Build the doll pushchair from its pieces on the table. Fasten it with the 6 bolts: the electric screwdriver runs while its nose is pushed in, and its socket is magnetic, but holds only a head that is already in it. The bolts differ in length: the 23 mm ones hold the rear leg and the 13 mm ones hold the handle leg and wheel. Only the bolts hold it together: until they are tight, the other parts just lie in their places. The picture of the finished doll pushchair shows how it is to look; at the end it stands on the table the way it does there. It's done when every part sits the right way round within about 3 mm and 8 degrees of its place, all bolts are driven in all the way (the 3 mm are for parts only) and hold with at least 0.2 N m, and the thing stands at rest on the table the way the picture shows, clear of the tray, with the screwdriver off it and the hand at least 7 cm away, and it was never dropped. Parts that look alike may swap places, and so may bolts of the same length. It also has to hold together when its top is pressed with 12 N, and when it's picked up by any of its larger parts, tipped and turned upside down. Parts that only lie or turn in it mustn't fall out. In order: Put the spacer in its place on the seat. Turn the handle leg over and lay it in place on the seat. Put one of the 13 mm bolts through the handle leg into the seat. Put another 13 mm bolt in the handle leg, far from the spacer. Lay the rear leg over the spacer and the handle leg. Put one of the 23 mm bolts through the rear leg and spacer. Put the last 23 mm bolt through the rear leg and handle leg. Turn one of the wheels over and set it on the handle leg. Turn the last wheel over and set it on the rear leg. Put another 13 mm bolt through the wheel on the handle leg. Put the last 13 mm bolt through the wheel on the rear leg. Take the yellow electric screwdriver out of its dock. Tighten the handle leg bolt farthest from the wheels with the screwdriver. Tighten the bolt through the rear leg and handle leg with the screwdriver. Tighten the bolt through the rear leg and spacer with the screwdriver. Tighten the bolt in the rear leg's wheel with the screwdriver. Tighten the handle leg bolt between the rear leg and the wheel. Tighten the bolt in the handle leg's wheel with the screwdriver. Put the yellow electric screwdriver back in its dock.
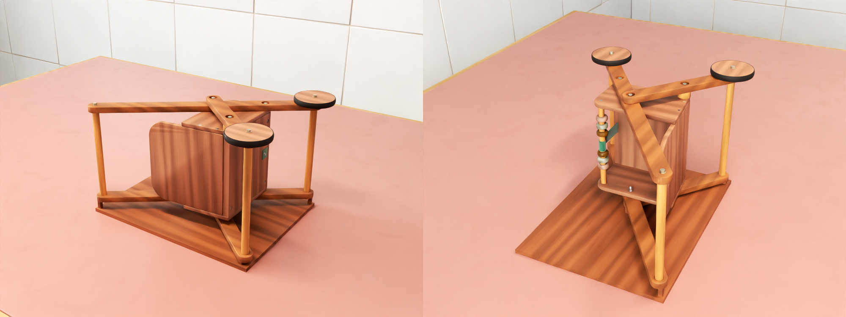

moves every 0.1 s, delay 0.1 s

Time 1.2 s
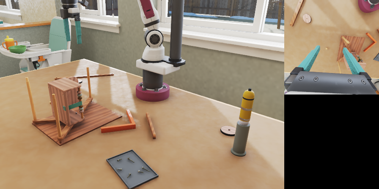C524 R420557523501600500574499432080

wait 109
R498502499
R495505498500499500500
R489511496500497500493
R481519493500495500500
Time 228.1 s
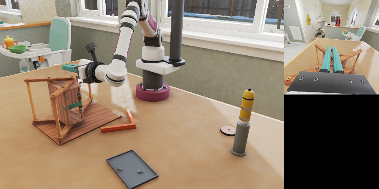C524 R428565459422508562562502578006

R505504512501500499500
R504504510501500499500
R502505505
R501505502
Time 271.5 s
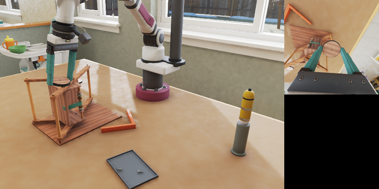C524 R430568426479598501441488420062

R472507517500507502500
R480509512500506502500
R487508506
R493504503501502501500
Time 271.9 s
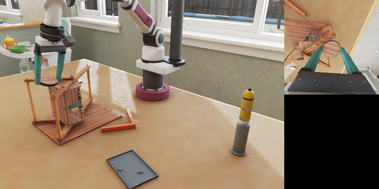C524 R420572431476597503435486426062

hold
R500500500500500500500
hold
hold
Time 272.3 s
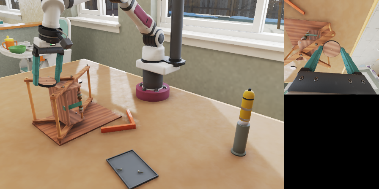C524 R419572431476597504434487426062

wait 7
R500501499
R501501498
R504502495
R507503492
R509505490
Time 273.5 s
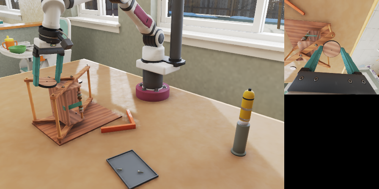C524 R421573430476597504434487426062

R511505490
R512504490
R510504491
R507504492
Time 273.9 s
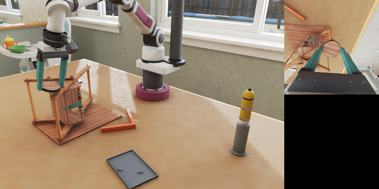C524 R426575425476597504434487426062

R504504495
R502503497
R501502499
R500502500
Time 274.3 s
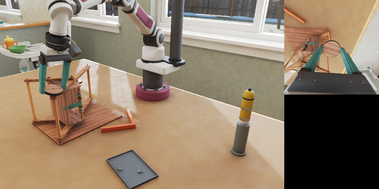C524 R427576424476597504434487426062

R499502500
R499502500
R500502500
R500502499
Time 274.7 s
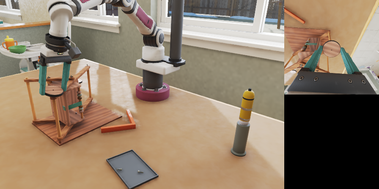C524 R427577424476597504434487426062

R500502499
R500502500
R500502500
R500502501
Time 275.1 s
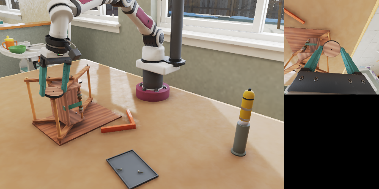C524 R427578423476597503434486426062

hold
R500501501
R500501500
R499501500
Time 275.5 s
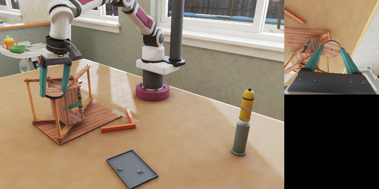C524 R427579424476597504434487426062

hold
R499501499
R499501500
hold
R499501500
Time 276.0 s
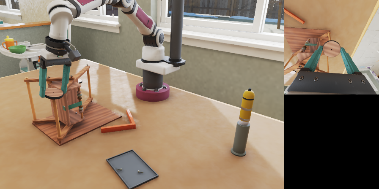C524 R426579424476597504434487426062

R498501499499500499500
hold
R499501499500500498500
R500501499499500496500
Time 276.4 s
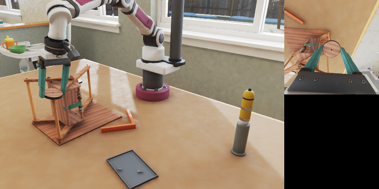C524 R426579424478597503434487426062

R500501499498500493500
R500501500498500490500
R499502500498500489500
R499501500497500490500
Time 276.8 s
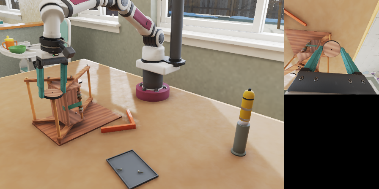C524 R426579424490600501432494427062

R499500500498500492500
R500500500499500496500
R500501501
R500502501500500500500
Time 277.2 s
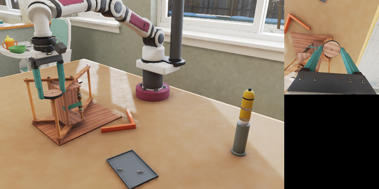C524 R426579424500600498432498427062

hold
hold
R500501500
hold
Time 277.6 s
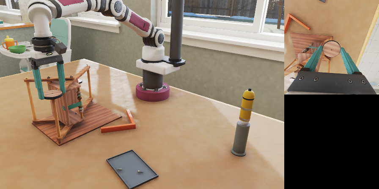C524 R426579424500600498432498427062

hold
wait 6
R500500500500500500504
hold
R500500500500500500515
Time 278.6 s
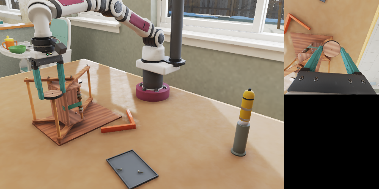C524 R426579424500600498432499427068

R500497500
R500493500
R500488500
R501483500
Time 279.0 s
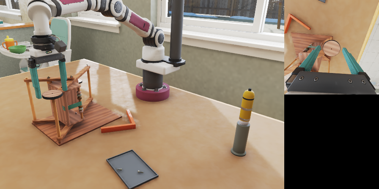C524 R426577424500600498432498427077

R501482500
R501484500
R500488500
R500492500
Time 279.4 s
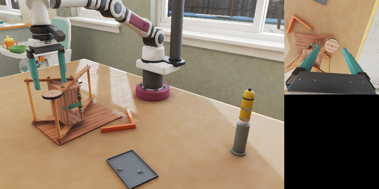C524 R426570423500600498432498427077

R500496501
hold
hold
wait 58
R499499501500499500500
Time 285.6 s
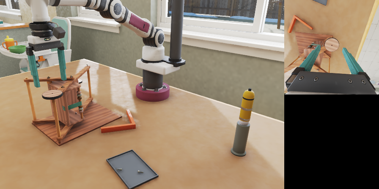C524 R426569424500600498432499427077

R497499505501498500500
R494499512503497501500
R489498523505495501500
R484497533507493501500
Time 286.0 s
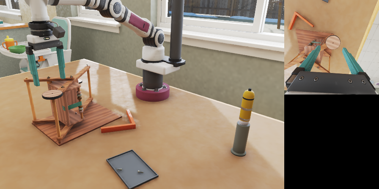C524 R423568431499600503437502423077

R482496543509491501500
R481495549510489501500
R482496551511488500500
R483498551511487499500
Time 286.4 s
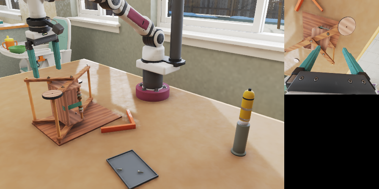C524 R416567448497599514448511415077

R486498552512487497500
R489498553512487497500
R492498553512487496500
R494499553512487495500
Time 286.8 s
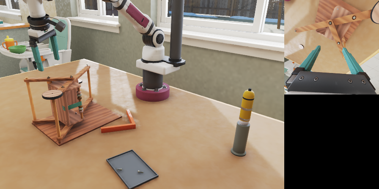C524 R410566470496596529466526410077

R495499551512487493500
R496500551513486492500
R496502552513486491500
R496504554512485490500
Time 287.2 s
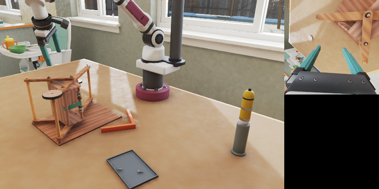C524 R408566492499590544488544411077

R495505554511485488500
R495508553512485487500
R495512551512485486500
R496516549511485485500
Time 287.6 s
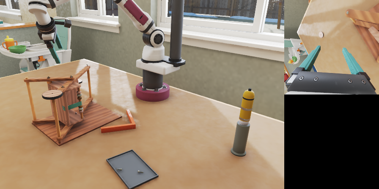C524 R406569514504582558516557419077

R496518550510485483500
R497519549509485482500
R498522547509486482500
R498524545508486481500
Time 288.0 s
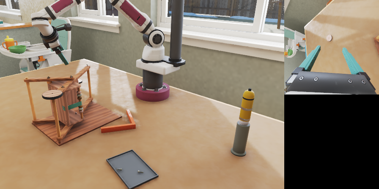C524 R404578535510572569547558434077

R497525542507486480500
R496527540506486480500
R496530538505486480500
R497532538504487479500
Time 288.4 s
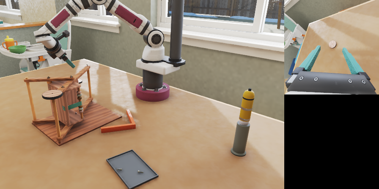C524 R403591554515560578577542452077

R497532539504488478500
R497532539503488478500
R497533538502488479500
R498533535501489480500
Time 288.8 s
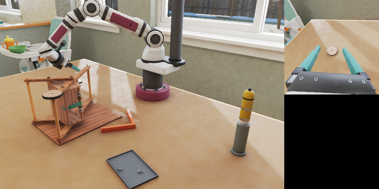C524 R401602569520552583592520466077

R500532529501490482500
R501528521501492486500
R500521513500495492500
R500514507500497496500
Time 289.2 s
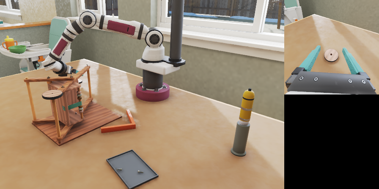C524 R401614578522547586597500476077

R500507503
hold
hold
hold
hold
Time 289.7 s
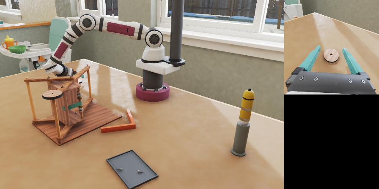C524 R401615579521546586597499477077

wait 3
R500502499
R500505499
R500508499
R501510499
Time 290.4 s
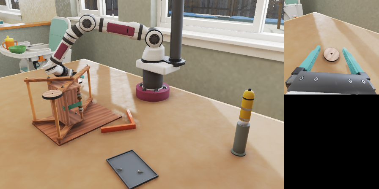C524 R401618579521546586597499477077

R500510499
R500509500
R500508500
R499507500
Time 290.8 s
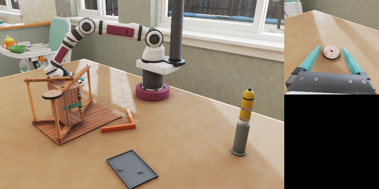C524 R401621579521546586597499477077

R499505500
R500504500
hold
hold
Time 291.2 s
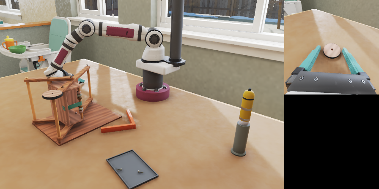C524 R401623579521546586597499477077

R500500500500500500497
hold
hold
R500500500500500500497
hold
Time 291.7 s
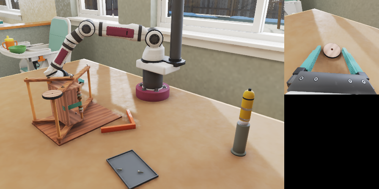C524 R401623579521546586597499477071

R500500500500500500497
hold
R500500500500500500497
hold
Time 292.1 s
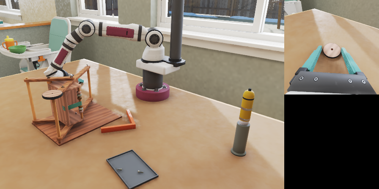C524 R401623579521546586597499477065

R500500500500500500497
hold
R500500500500500500497
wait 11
R500499500
R500496500
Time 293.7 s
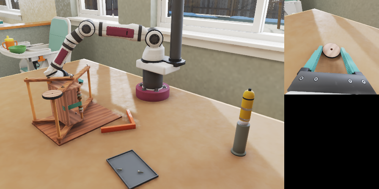C524 R401623579521546586597499477062

R500491500
R500486499
R499482499500502502500
R498480497501504507500
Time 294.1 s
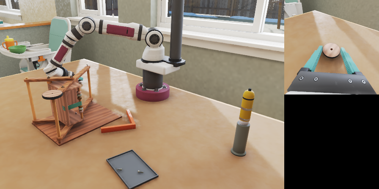C524 R401617578521547586597500476062

R495480496503507515500
R491483494505511523500
R488487492507515531500
R486491490508518537500
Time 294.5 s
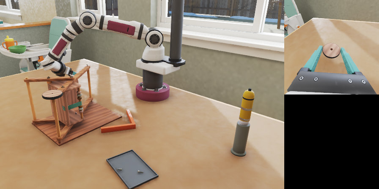C524 R397610575518548586583539461062

R484493488507519540500
R484494488507519541500
R485495487506519542500
R486497487505519542500
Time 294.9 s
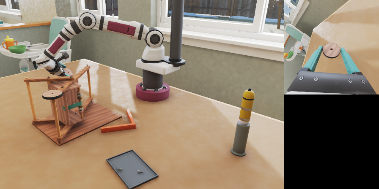C524 R392608570513550586540577449062

R486498487505520541500
R487499488504520541500
R487501487503520541500
R486503486503520542500
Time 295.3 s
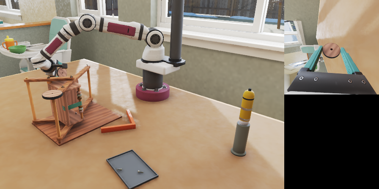C524 R386608564508552585473584452062

R486505486502520541500
R487506487502520541500
R487507487501520541500
R488510487500520541500
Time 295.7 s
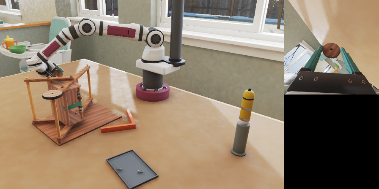C524 R379611558501553585414544474062

R489511487499519538500
R491511489499516532500
R494512492499511523500
R496513496499507514500
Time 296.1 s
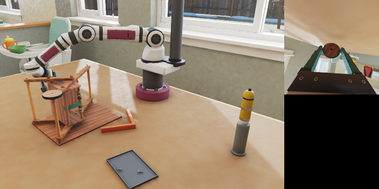C524 R376616553497554584400504494062

R498513497498503507500
R499512496495501502500
R500511495491500500500
R500509494485500499500
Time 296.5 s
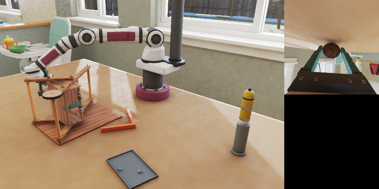C524 R375620552497559581400500496063

R501509494479499499500
R501508495475500499500
R501507497473501499500
R501505498473501499500
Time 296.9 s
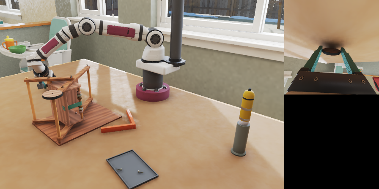C524 R376624549498585553400500496063

R501504499473500499500
R501503499474500500500
R500502499474500500500
R499501500475500500500
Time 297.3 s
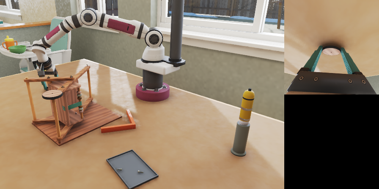C524 R376625548499597524400500496063

R498501500479500500500
R498501499485500500500
R500500499490500500500
R500500500
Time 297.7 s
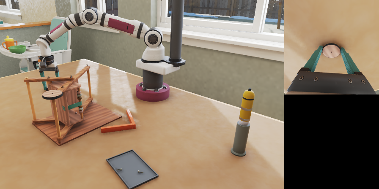C524 R376625548499600500400499496062

hold
R500500500
hold
R500500500500499500516
hold
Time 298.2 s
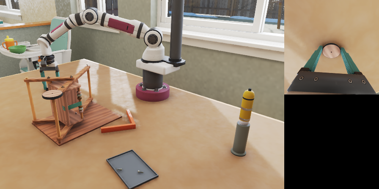C524 R376625548499600499400499496062

hold
hold
hold
hold
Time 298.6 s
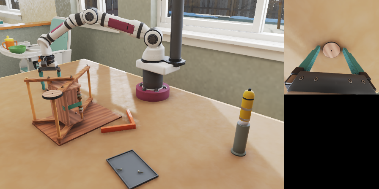C524 R376625548499600499400499495078

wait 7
R500499500
R500496500501500500500
R501494501504499500500
R501492502507497500500
R500491503509496501500
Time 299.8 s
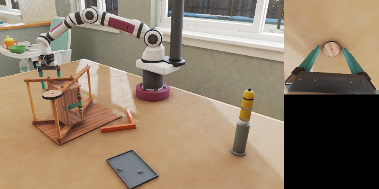C524 R376623549499600505400499493078

R499492504511496501500
R499494504510496500500
R499496504508497500500
R499497502505498501500
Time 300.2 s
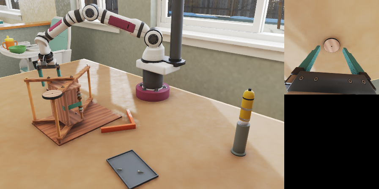C524 R376620550497598518401500488078

hold
hold
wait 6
R500501500
R500503501
